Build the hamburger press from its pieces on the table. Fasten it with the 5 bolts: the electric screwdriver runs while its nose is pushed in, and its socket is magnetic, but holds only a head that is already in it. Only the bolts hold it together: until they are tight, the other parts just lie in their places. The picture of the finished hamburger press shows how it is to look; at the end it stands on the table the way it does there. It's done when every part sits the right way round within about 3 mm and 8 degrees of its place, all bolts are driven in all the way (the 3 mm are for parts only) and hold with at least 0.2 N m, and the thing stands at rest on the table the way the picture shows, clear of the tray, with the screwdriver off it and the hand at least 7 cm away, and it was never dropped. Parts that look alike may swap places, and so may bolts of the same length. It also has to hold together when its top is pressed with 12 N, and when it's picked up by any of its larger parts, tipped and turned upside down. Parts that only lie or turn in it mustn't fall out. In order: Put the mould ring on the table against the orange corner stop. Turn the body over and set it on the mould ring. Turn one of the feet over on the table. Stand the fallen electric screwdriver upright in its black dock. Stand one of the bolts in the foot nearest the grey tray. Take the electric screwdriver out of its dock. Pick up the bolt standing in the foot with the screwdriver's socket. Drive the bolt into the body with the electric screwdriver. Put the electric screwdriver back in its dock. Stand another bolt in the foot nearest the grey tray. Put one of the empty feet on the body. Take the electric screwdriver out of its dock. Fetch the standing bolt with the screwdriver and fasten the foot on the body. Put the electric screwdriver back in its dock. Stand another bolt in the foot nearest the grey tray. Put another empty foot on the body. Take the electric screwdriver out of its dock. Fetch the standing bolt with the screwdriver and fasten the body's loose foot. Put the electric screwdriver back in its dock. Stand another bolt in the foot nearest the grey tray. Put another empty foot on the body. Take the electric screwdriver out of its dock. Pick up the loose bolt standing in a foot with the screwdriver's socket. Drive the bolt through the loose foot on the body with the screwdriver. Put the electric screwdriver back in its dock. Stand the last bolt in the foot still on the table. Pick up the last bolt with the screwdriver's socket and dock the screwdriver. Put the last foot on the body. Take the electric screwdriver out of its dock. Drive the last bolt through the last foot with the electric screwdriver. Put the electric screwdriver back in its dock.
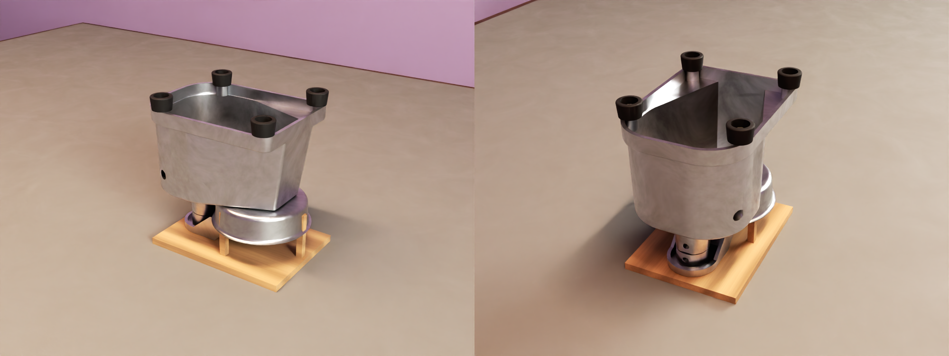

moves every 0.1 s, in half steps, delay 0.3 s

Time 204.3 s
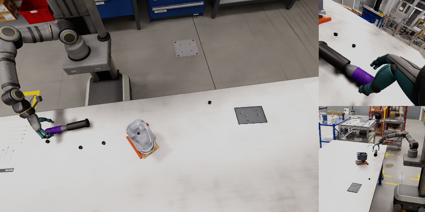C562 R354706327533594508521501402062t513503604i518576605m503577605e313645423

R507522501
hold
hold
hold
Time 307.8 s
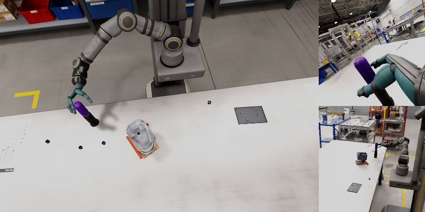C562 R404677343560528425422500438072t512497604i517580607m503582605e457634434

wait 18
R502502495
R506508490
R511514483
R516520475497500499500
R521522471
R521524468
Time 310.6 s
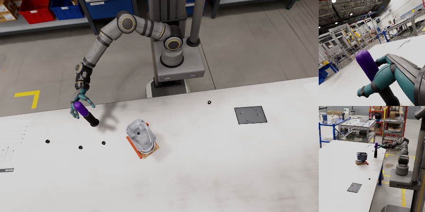C562 R407681338560527425422500438072t512497604i517580607m503582605e456636432

R515498481t500504500m500499500
Rt501510501i500501500m500499500
Rt502527498i500489501m500490500
Rt502534495i500482500m500486499
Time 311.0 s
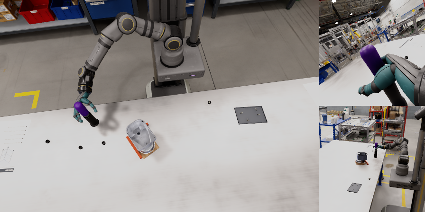C562 R410682334560527425422500438063t512502604i517577607m503577605e456636431

Rt501526495i500483499
Rt499480501i500508497m500506500
Ri501516498m500510501
Ri501517498
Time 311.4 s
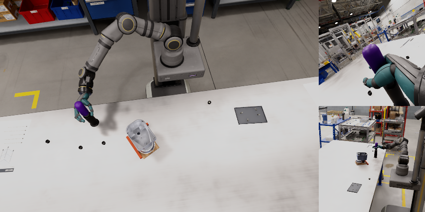C562 R411682333560527425422500438025t514528602i517564607m503567605e457636430

Rt499502500i500499500m500498500
Rt500506500i500493501m500495500
Rt500505500
Rt500505499i500495500m500495500
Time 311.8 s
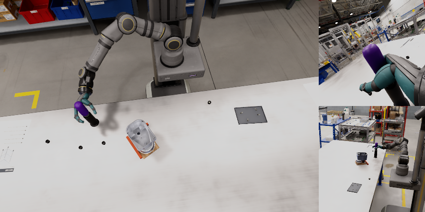C562 R411682333560527425422500438058t513506605i518578605m503575605e457636430

Rt500503500i500496500m500495500
Ri500496500m500495500
Rt500503500i500495500m500495500
Rt500504500i500495500m500495500
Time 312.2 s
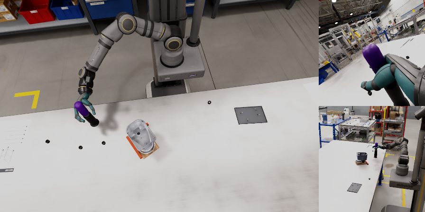C562 R411682333560527425422500438043t513514605i518569605m503569605e457636430

Rt500504500i500494500m500495500
Rt500504500i500494500m500495500
Rt500504500i500497500m500495500
Rt500505500i500501500m500495500
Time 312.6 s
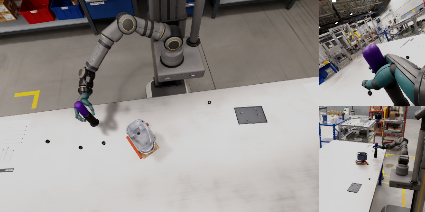C562 R411682333560527425422500438033t513517605i518564606m503562605e457636430

Rt500505500m500495500
Rt500505500m500495500
Rt500505500m500495500
Rt500505500m500495500
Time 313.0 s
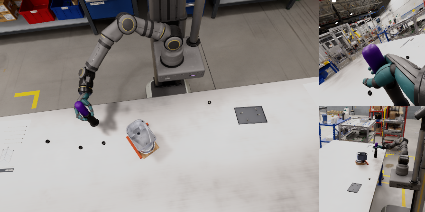C562 R411682333560527425422500438024t513522605i518561606m504556605e457636430

Rt500505500m500495500
Rt500505500m500495500
Rt500505500m500495500
Rt500505500m500495500
